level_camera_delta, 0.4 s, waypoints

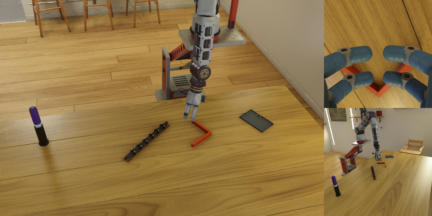R 142 1052 1171, -15 96 -23, 23 26 94, 12, tips 18 -14 131, 18 14 131, -18 14 131, -18 -14 131. Base. Camera 1125, 0 64 76, 100 -1 0

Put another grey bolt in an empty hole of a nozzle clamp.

R615498537507469550501t500501500i500500500m500500500r500500500 B500500500
